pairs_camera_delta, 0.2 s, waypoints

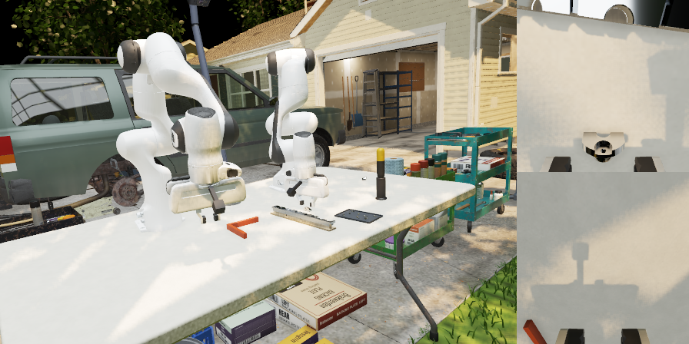R -129 121 961, 3 95 31, -92 15 -37, 24. L 197 125 1471, 8 98 18, -71 -8 70, 41. Camera 447, -8 -98 -19

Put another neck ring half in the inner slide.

R: position x=+0 y=+0 z=+0 | L: position x=+1 y=+15 z=+3 grip=+10
